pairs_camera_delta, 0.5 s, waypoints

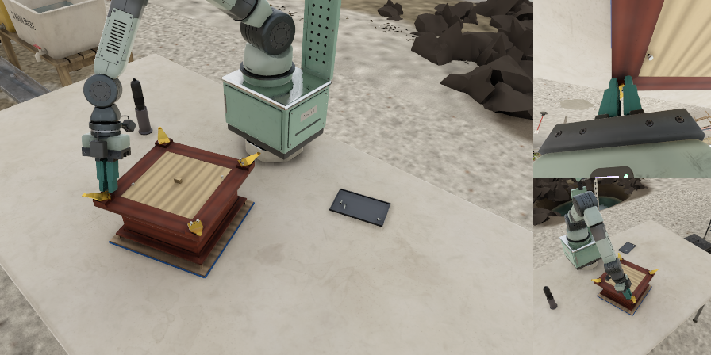R -373 19 1004, -6 96 28, 99 9 -11, 11. Camera 1583, 0 -77 -64

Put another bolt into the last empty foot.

position x=+21 y=-14 z=-11 rotation rx=+1.2 ry=+3.4 rz=-1.1 grip=+19
